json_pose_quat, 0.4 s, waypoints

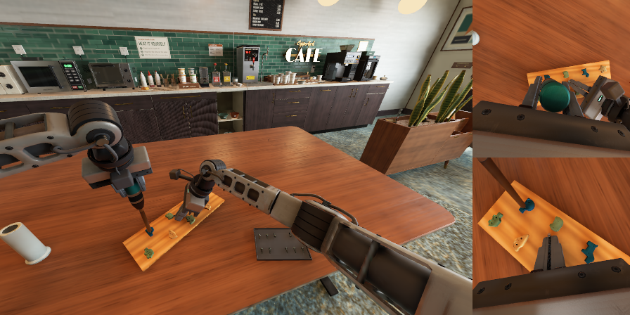R 525 101 23, 1 59 -81, 100 0 1, 2. L 491 185 181, 35 13 -93, 34 -94 0, 33. Base. Head -10 31. Camera 127 -17 463, 85 -15 -51, -18 -98 0
{"right": {"position": [0.525, 0.101, 0.023], "rotation": [0.216, -0.670, -0.675, -0.223], "gripper": 0.002}, "left": {"position": [0.491, 0.185, 0.181], "rotation": [0.035, -0.966, -0.170, -0.189], "gripper": 0.033}, "base": [0.000, 0.000, 0.000], "head": [-0.181, 0.533]}

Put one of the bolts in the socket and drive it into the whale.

{"right": {"position": [0.525, 0.099, 0.008], "rotation": [0.210, -0.673, -0.676, -0.213], "gripper": 0.005}, "left": {"position": [0.492, 0.184, 0.179], "rotation": [0.038, -0.965, -0.170, -0.195], "gripper": 0.023}}
